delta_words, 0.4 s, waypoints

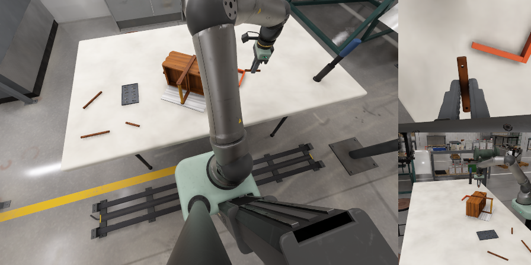R 272 481 559, 0 100 0, 4 0 100, 11. Base. Camera 631, 0 91 40, 100 0 0

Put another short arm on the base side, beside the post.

R left 78 up 35 away 16 ccw 26 close 1 B500500500
